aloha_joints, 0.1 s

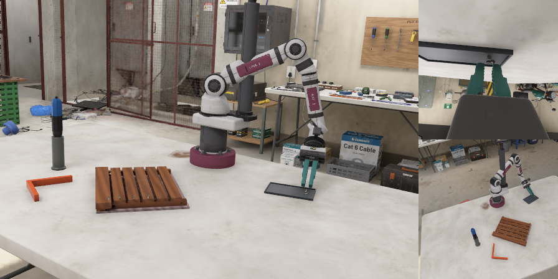R joints -111 56 109 -93 68 -36, 62 397 29, 79 22 -57, -27 96 0, 11. Camera 1323 849 468, -81 -53 -24, -56 83 5
[-1.932, 0.983, 1.902, -1.630, 1.185, -0.625, 0.13]

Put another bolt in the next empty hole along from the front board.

[-1.931, 0.994, 1.893, -1.627, 1.186, -0.623, 0.13]
